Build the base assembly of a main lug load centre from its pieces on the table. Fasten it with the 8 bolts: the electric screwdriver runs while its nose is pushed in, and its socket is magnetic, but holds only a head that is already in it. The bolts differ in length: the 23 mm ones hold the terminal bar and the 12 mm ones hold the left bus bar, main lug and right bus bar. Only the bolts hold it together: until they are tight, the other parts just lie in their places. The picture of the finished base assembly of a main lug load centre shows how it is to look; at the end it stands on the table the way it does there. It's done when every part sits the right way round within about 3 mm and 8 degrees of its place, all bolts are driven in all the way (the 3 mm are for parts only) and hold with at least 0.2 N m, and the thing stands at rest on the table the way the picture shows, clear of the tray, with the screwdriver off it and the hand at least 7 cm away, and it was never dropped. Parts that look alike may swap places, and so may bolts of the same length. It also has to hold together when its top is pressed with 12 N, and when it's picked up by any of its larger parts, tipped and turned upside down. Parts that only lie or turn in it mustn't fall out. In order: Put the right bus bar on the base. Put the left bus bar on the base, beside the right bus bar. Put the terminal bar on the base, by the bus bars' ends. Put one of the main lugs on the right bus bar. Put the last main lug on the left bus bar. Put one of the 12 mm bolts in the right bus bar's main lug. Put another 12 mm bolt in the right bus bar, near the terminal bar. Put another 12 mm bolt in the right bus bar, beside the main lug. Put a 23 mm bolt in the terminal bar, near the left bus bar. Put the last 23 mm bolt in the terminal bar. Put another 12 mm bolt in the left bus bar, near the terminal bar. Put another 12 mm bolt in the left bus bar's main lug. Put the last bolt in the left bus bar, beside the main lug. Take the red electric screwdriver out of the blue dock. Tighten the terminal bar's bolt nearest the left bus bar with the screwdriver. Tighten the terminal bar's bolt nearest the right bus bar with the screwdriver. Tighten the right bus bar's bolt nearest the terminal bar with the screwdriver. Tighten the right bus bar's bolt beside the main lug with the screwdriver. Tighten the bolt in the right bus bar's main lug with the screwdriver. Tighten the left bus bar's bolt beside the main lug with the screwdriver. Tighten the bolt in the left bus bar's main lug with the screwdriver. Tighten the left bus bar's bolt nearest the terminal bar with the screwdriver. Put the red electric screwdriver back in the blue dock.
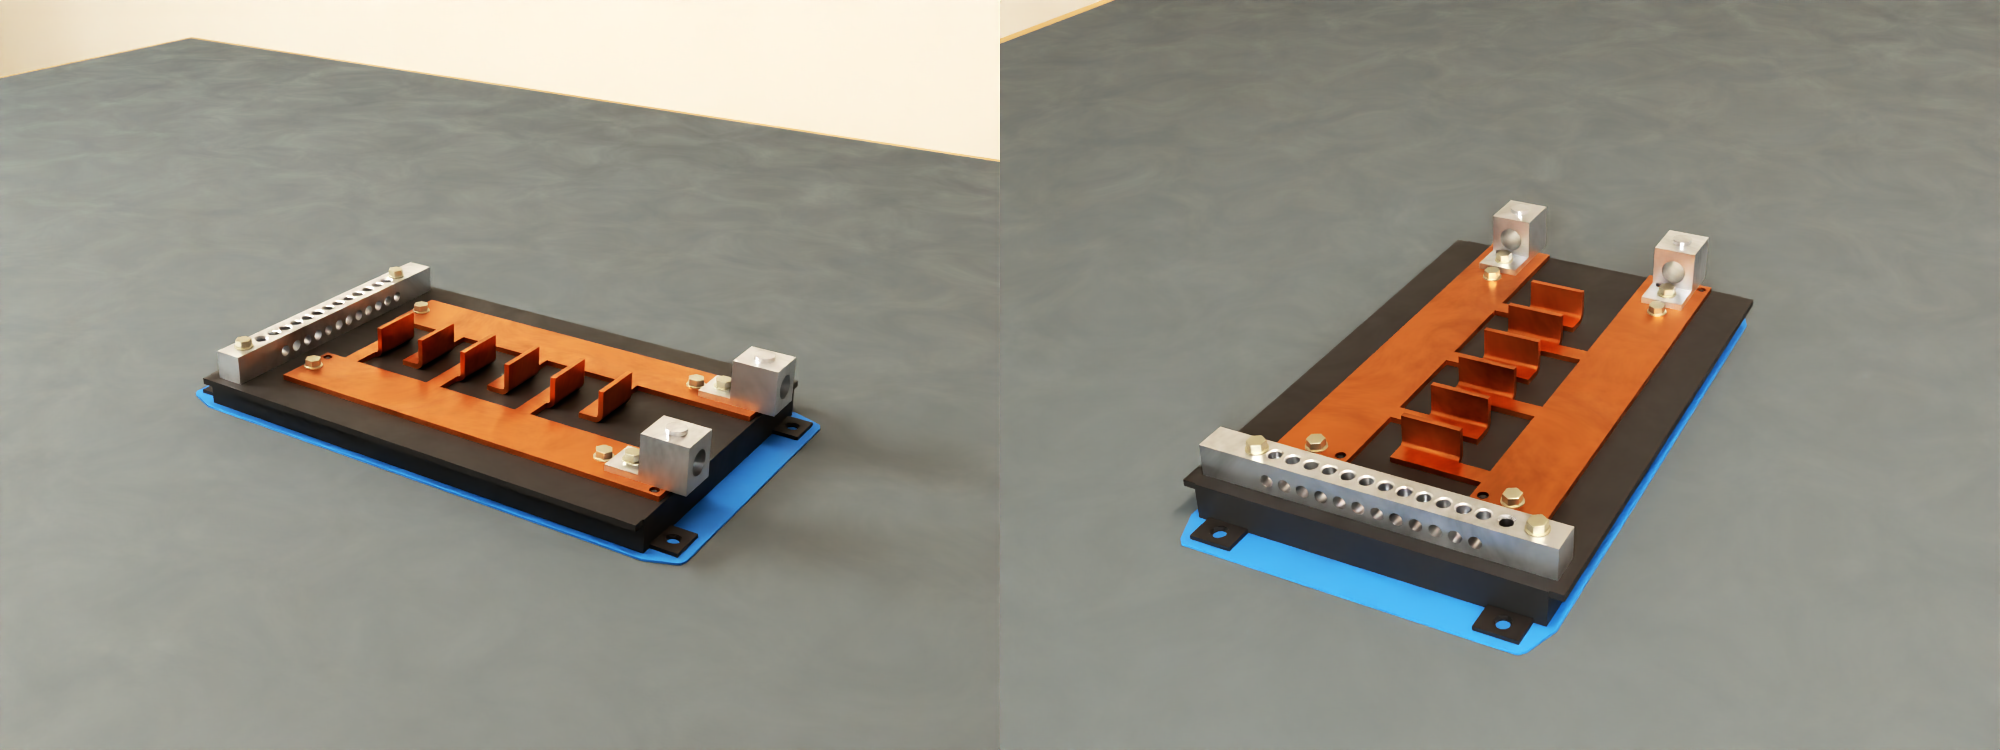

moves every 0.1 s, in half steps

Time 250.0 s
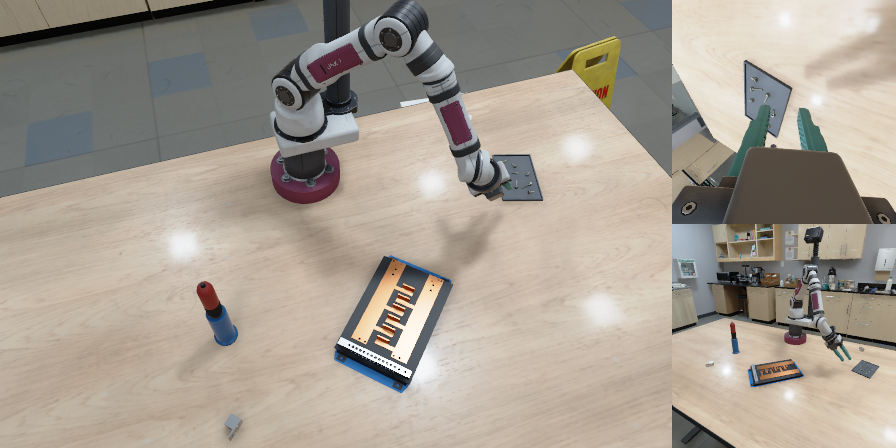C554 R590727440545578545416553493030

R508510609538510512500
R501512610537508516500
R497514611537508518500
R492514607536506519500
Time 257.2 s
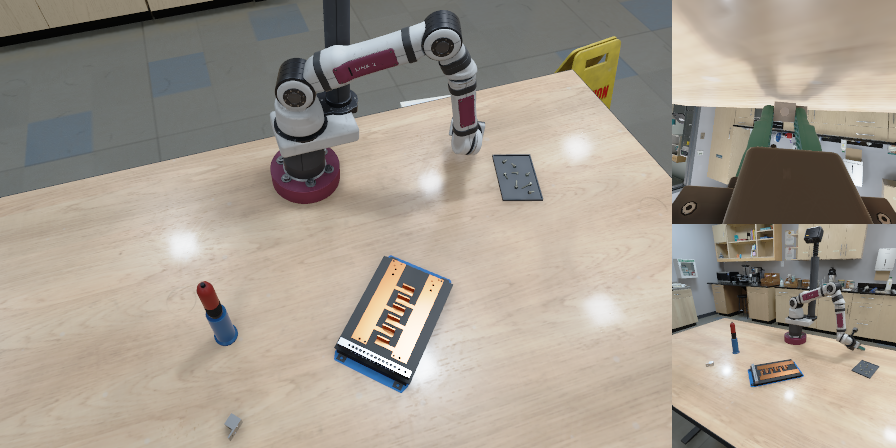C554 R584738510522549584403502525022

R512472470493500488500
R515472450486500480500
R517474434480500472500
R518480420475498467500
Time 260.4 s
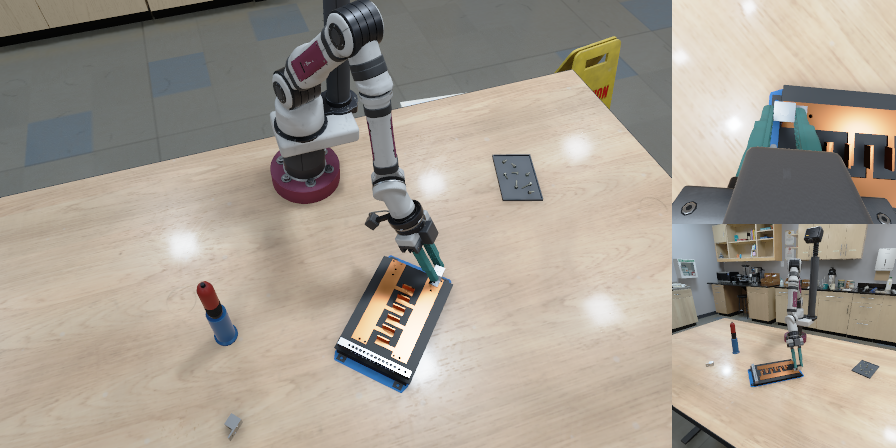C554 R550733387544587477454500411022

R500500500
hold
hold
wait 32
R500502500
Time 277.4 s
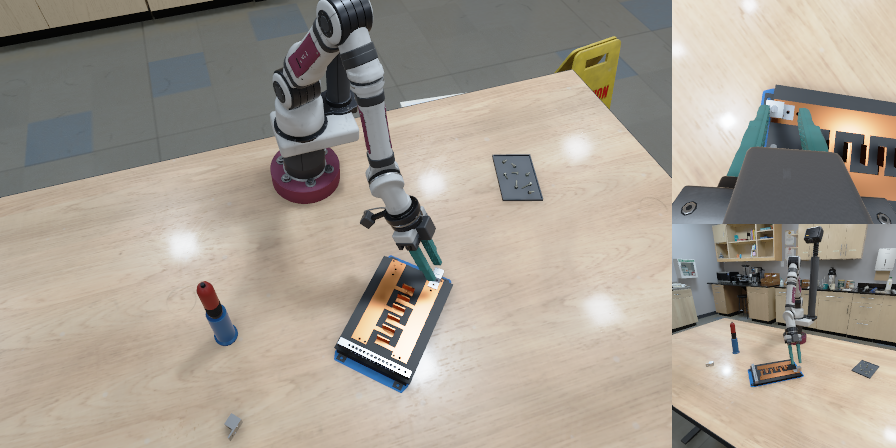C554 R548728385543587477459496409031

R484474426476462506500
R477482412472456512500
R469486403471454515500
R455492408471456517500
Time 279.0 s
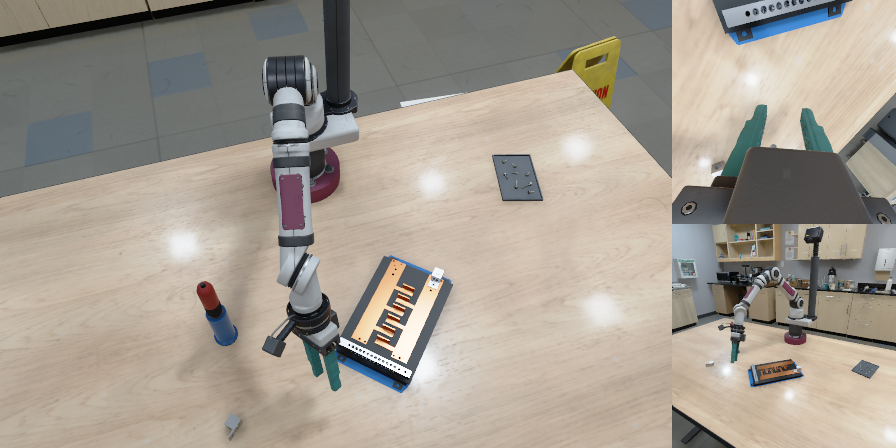C554 R492724327512593466570468436037

R404516470496484532500
R401516475498484532500
R398514478500486531500
R402516479501488529500
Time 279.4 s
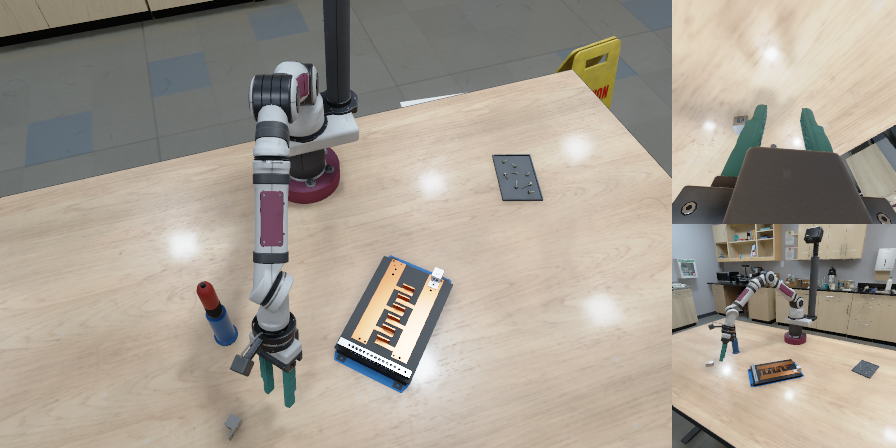C554 R471728321494594466582485445037

R408522481499490527500
R426524483501492521500
R447524489500494515500
R469520492500498508500
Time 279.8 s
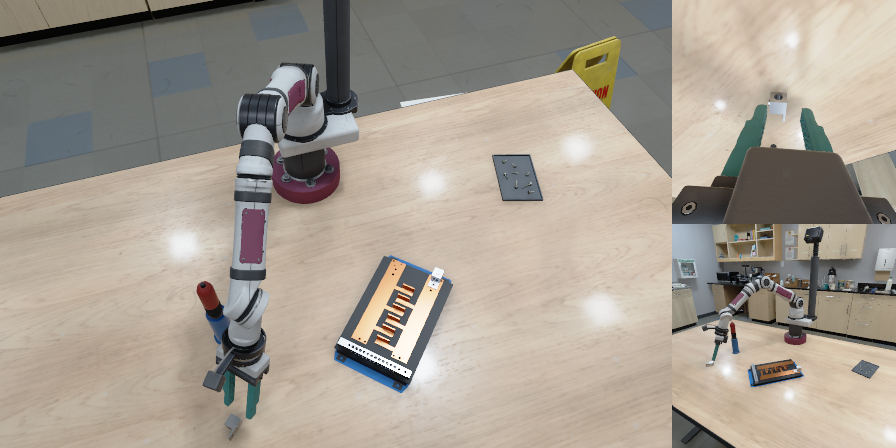C554 R455732317483592466587498451037

R485516494501500504500
R495510495
hold
R500500500
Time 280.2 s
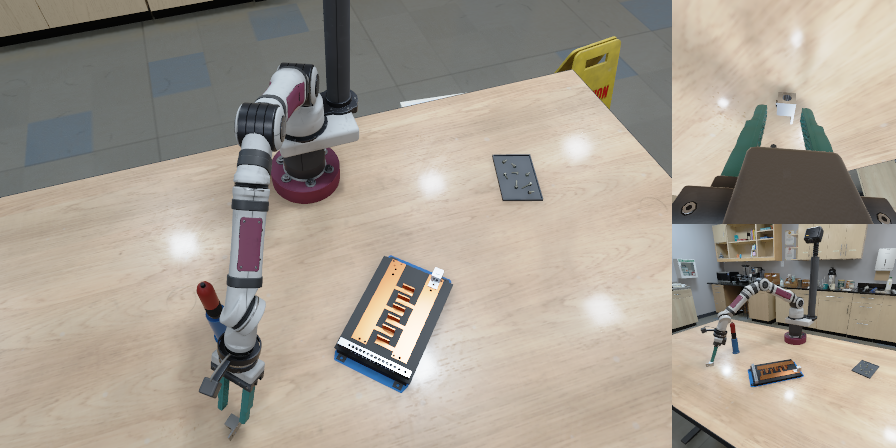C554 R452734316481592466587500451037

hold
hold
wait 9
R500504498
R499508496
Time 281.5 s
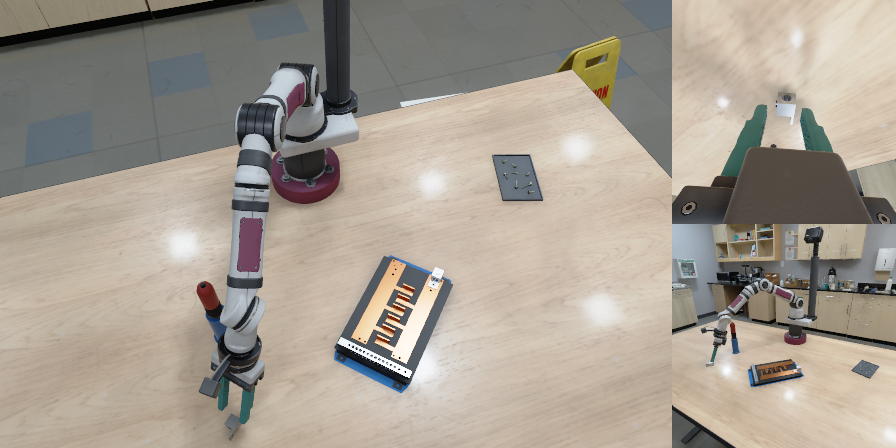C554 R452735316481592466587500451037

R500516494500498500500
R498524491
R498526491
R496522491
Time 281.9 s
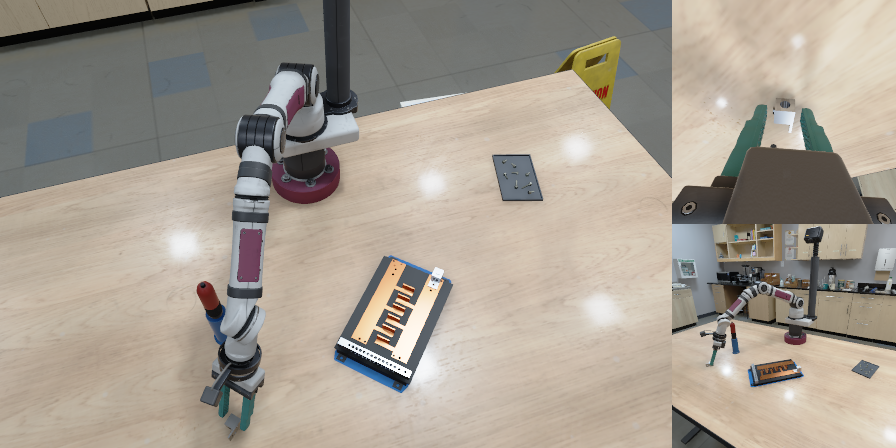C554 R452739315481592466587500451037

R498516493
R497512495
hold
hold
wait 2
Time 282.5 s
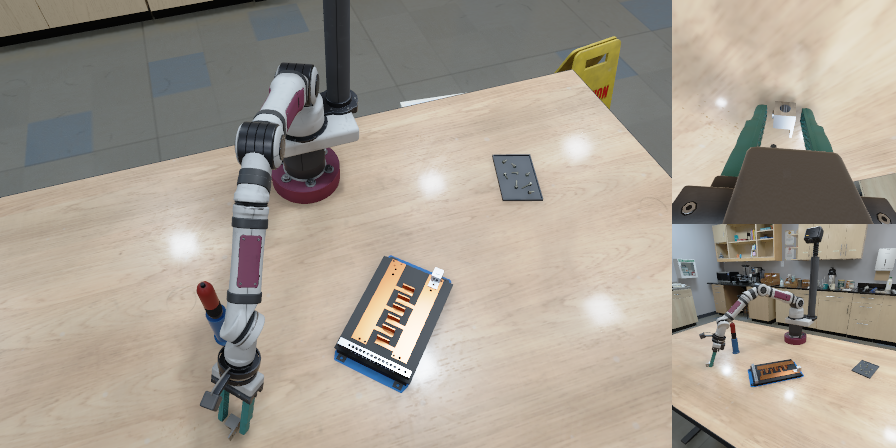C554 R451742314481592466587500451037

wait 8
R500500500500500500464
hold
hold
hold
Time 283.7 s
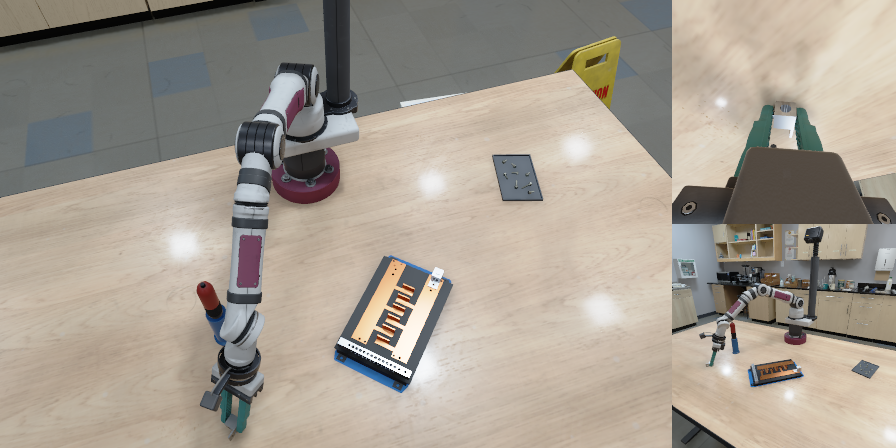C554 R451742314481592466587500451023

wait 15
R500498500
R500492502
R503486505500502498500
R510478511501508496500
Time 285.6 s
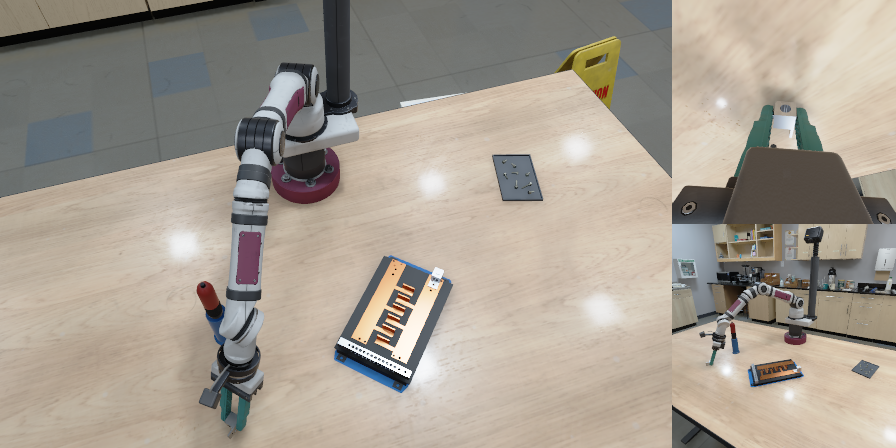C554 R452740314482592466587499450023

R522472520503518495500
R534468535506530491500
R545470551509542488500
R558476564512554486500
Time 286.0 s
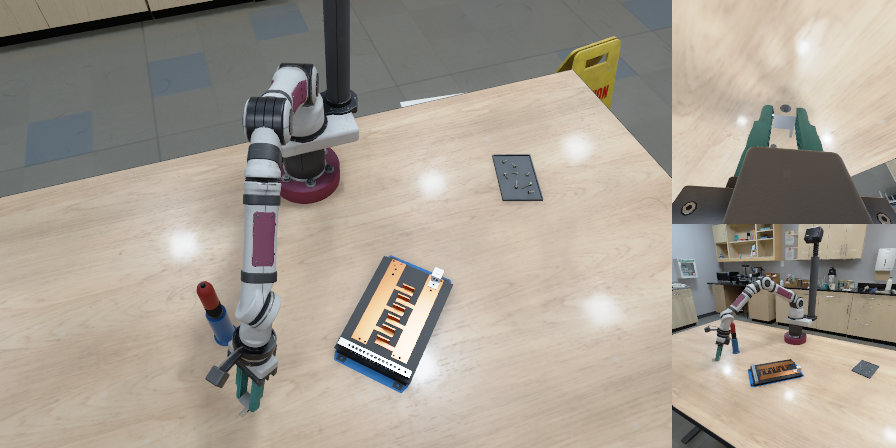C554 R460733323481595474571495430023

R566484574512562486500
R565488585513566489500
R562490588512570493500
R558494589513572497500
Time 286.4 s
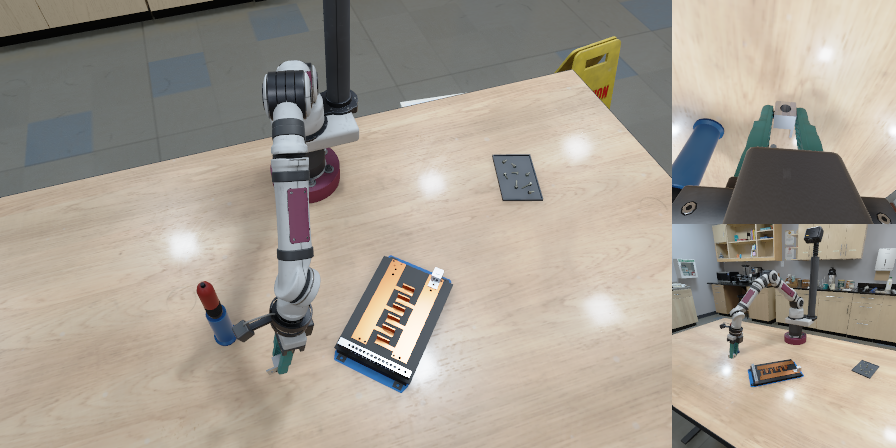C554 R473730340479597491529497404023

R554498590512572501500
R549504593511572505500
R544510594510572509500
R540514595509570513500
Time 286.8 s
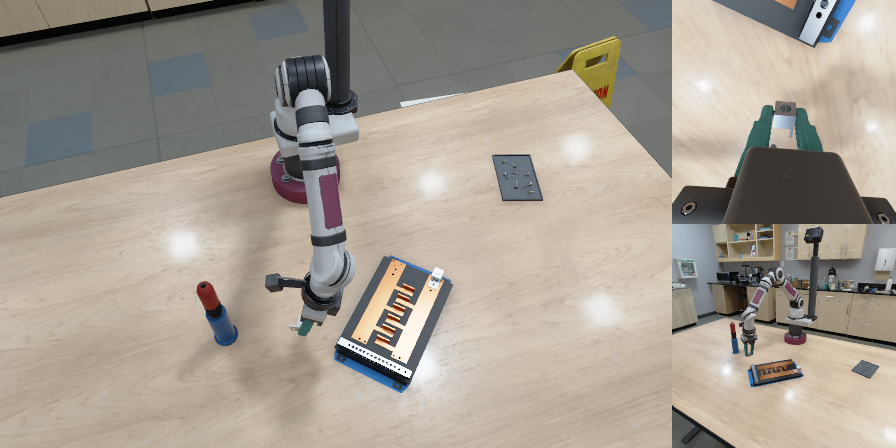C554 R483732359474596509477503403023

R535518589506566516500
R530526576506556516500
R524532560505544514500
R514530541504530509500
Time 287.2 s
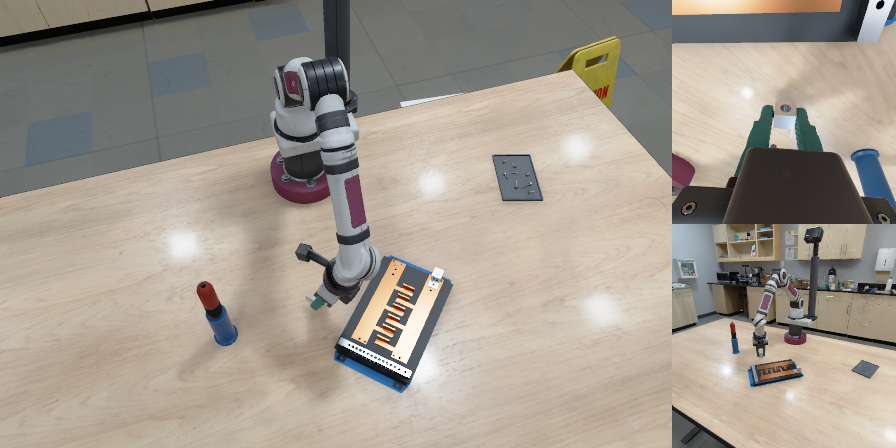C554 R489737374469593522442501418023

R506524524501516504500
R503516513500508502500
R501510504
hold
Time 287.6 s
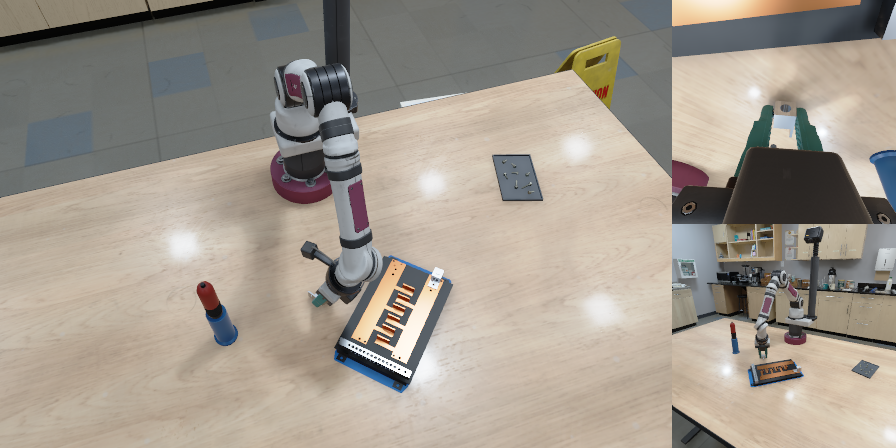C554 R489740376469592524438500422023

hold
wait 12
R502502500502498500500
R502506500
R502506500
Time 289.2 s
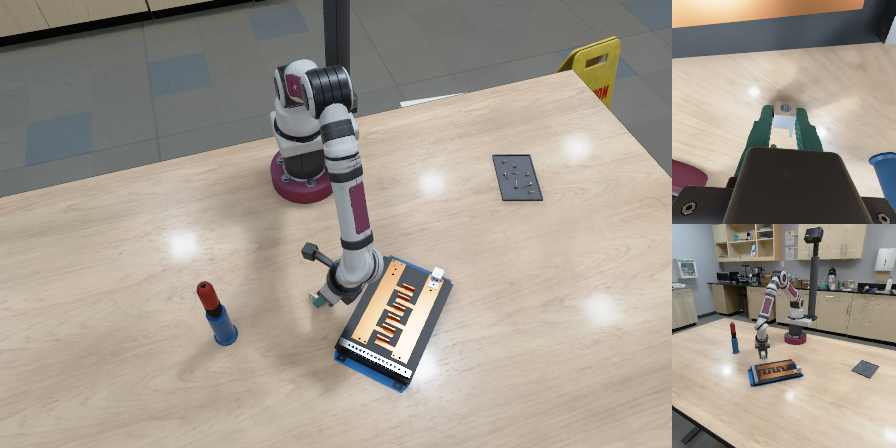C554 R489741376469592525439500421023

R500504500
R500504500
R500504502
R500504502
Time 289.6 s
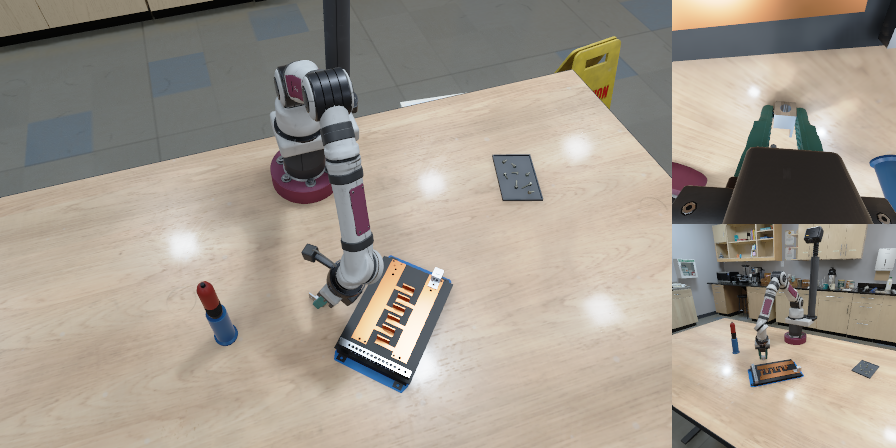C554 R490742376469592524439500421023

R500506502
R500500500
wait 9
R500500500500500500515
R500500500500500500513
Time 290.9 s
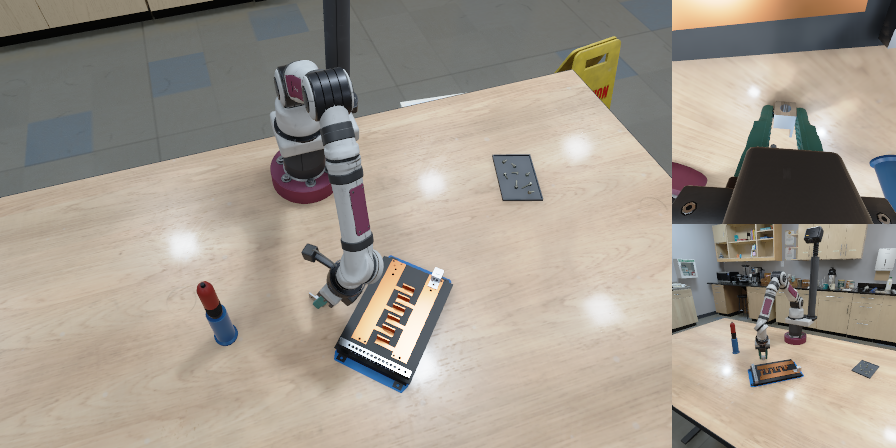C554 R490742376469592524439500421026

hold
hold
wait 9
R500498500
R502494500
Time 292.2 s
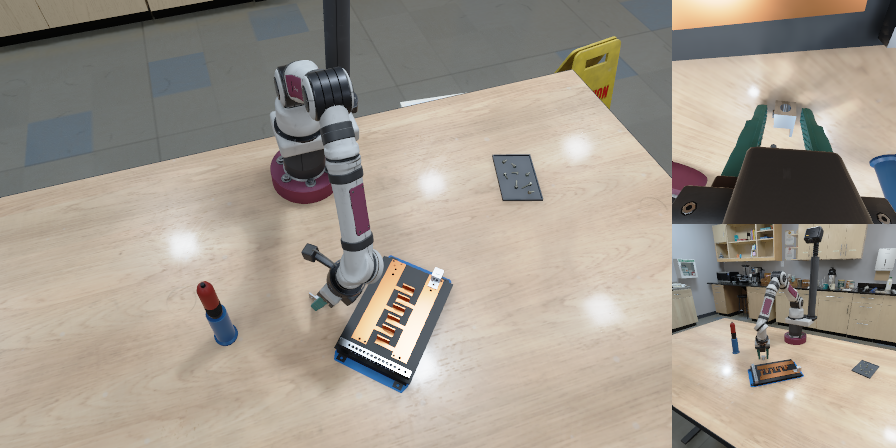C554 R490741376469592524439500421036

R505486497
R508476494500498500500
R512470495498492500500
R513470497493480502500
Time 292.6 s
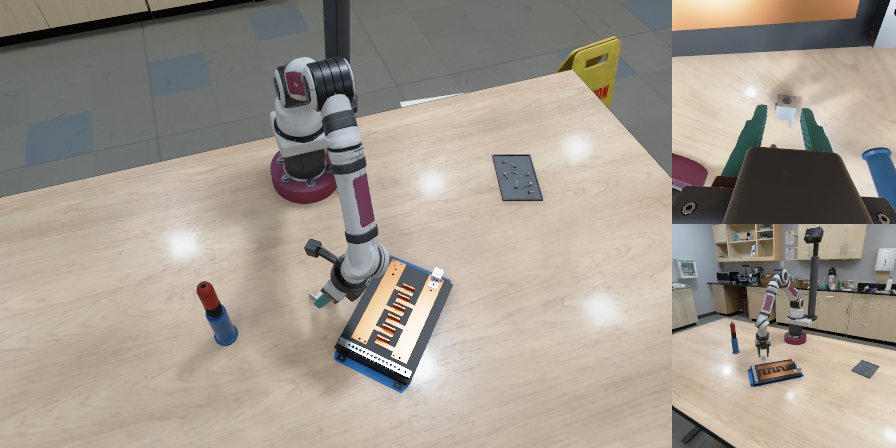C554 R492736375468592522442499418036

R512474503490468506500
R510482509487456509500
R510490511484446515503
R507496512483438518500
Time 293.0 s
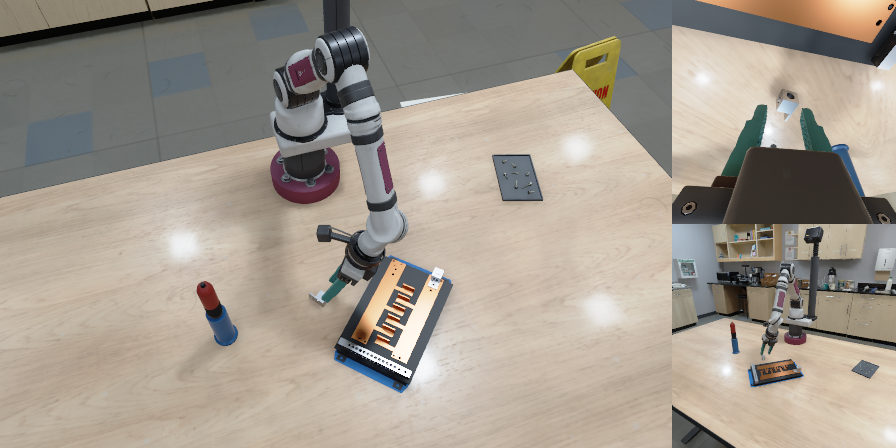C554 R494733377456590498475486404036

R505500512484436523500
R505502514484436529500
R505502514485438533495
R505504514488442538500
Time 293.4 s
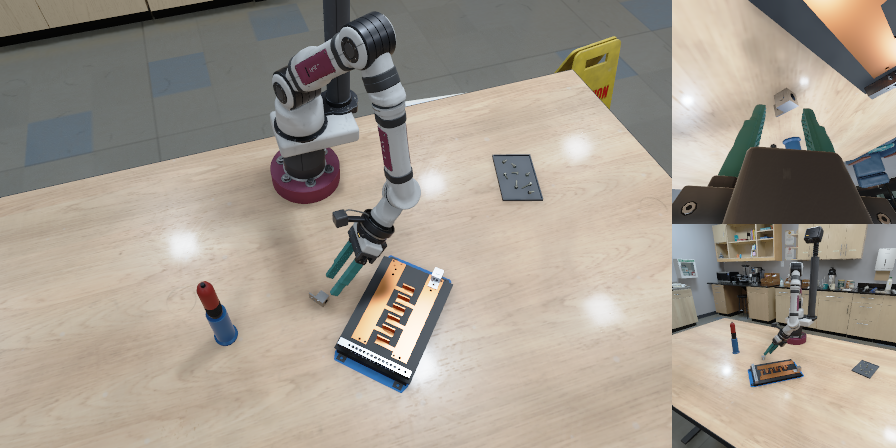C554 R495733380446577465526475407038

R505506514489444543500
R505504514490446547500
R505504512490452547500
R500508506492460548500
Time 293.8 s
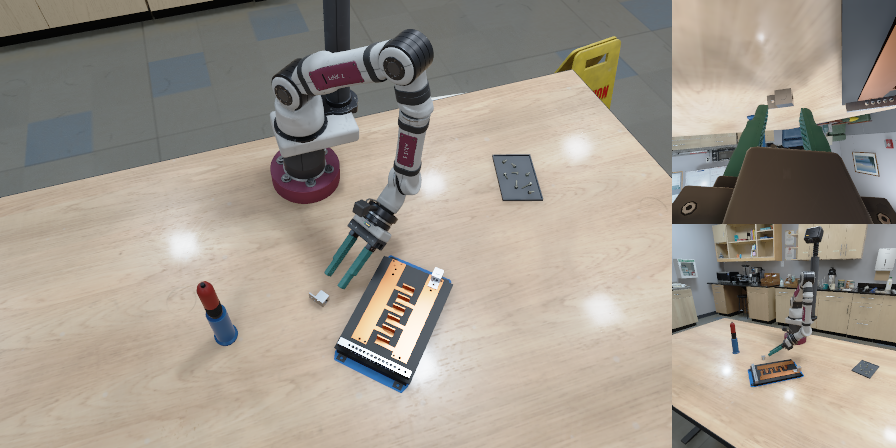C554 R497734383442553438566485426034

R498510501494466542500
R496510499494476532500
R495510495497484522500
R492508492499492512500
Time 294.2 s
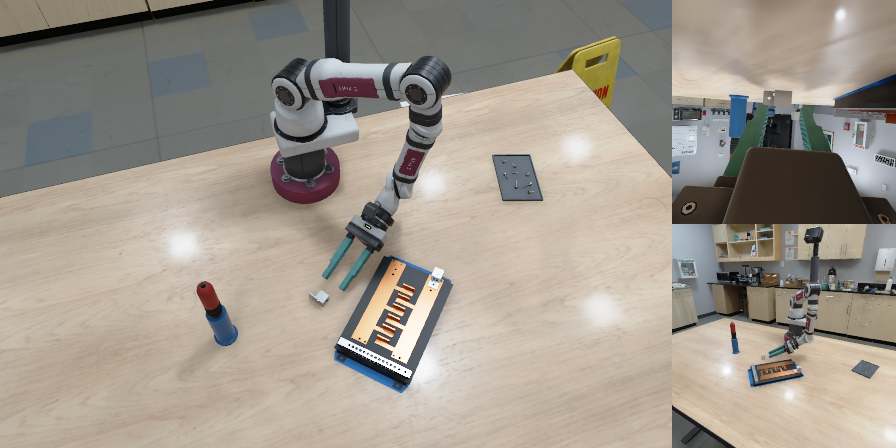C554 R496737383443538427579499438034

R492506492
R495502495500500502500
hold
R500500500
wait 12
R498502500
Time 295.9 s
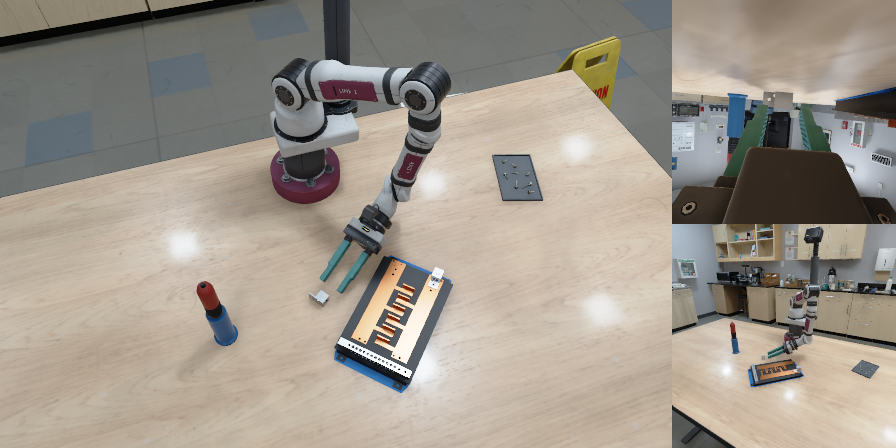C554 R495737382443537427579500438034

R495504497
R490508491
R487512484
R486512482
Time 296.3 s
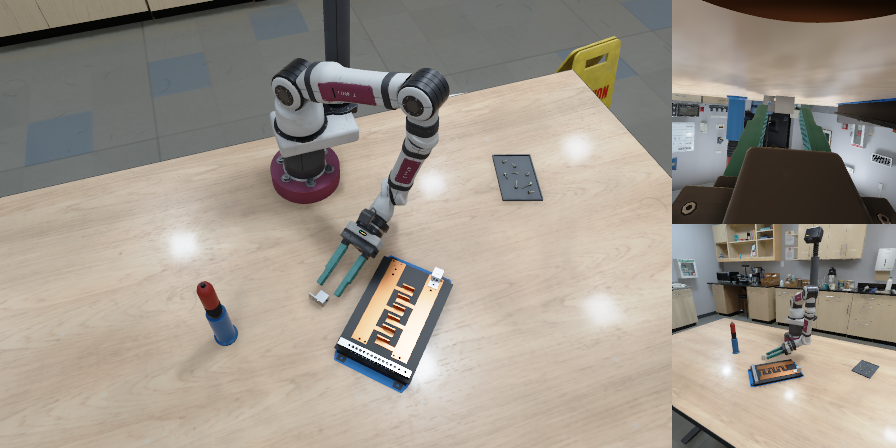C554 R493739380443537427579500438034

R485512484
R487510486
R491506487
R496502493
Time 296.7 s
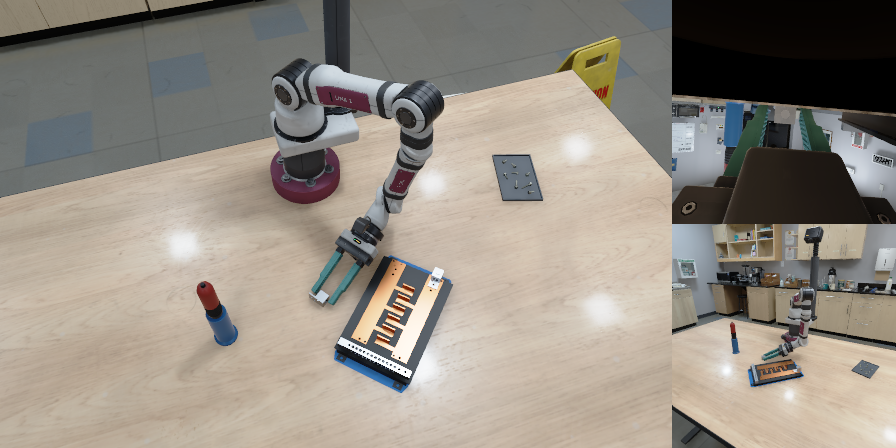C554 R490741376443537427579500438034

hold
R500500500
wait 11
R500500500500500500466
hold
hold
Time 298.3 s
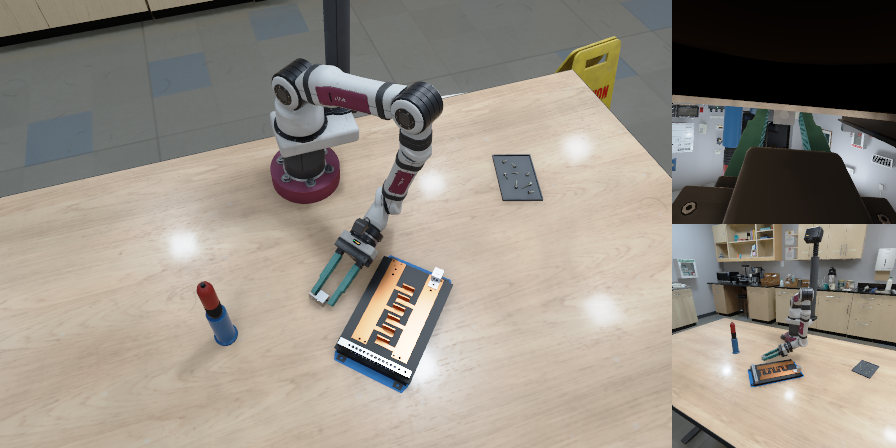C554 R490741376443537427579500438026

hold
hold
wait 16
R500494500
R500488500
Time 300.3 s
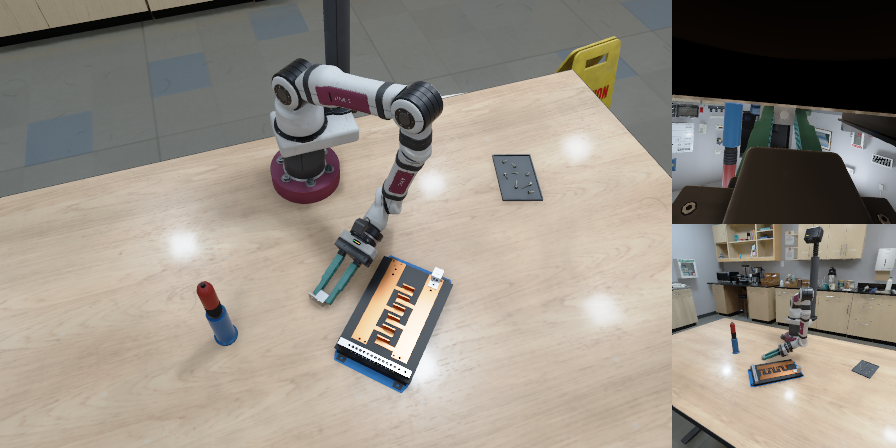C554 R490741376443537427579500438022

R502482500498502491500
R508476502494506482500
R511474505487514470500
R517474506482522456500
